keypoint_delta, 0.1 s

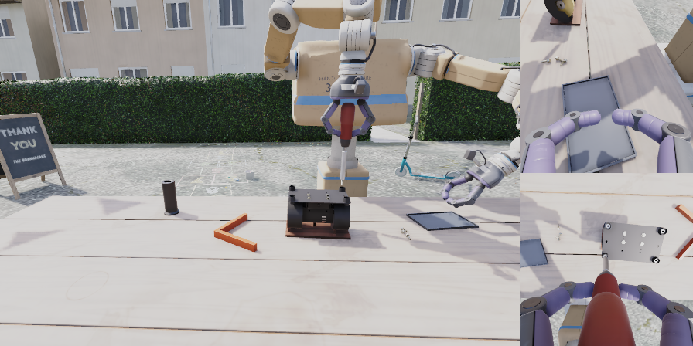R 218 116 702, -1 100 2, -100 -2 7, 23, tips 0 -20 130, 0 19 130. L 523 310 730, -69 70 18, 16 -9 98, 12, tips 0 14 130, 0 -14 130. Base. Camera 366, -1 28 96, 100 2 0

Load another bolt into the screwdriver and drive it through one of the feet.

R500503501485500499515501497t500514492i500478486 L500500500501499505499500496t500500500i500500500 B500500500
